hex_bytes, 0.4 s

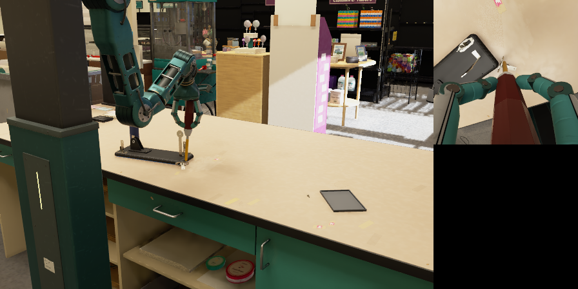R -110 377 1538, 0 100 1, 0 1 -100, 24, tips 0 -20 151, 21 12 152, -14 8 150. Base. Camera 543, 0 28 96, 100 1 0

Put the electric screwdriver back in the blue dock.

8037F97D4800800800F06800800800800800800800800800800800800
